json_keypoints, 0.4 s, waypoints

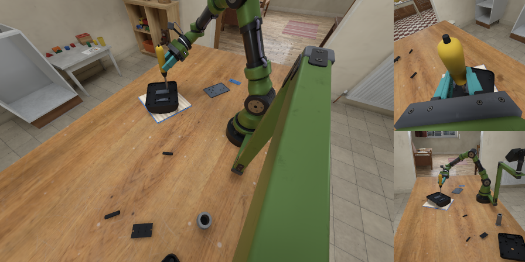R 454 -21 215, 42 75 -52, 88 -48 1, 33. Camera 16 436 537, 29 -51 -81, -87 -49 0
{"arm": {"points": [404.6, -110.5, 277.1, 431.2, -8.3, 214.4, 477.7, -33.8, 214.8]}}

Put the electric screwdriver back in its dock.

{"arm": {"points": [405.1, -111.6, 285.7, 436.3, -11.6, 223.4, 474.0, -32.3, 223.8]}}
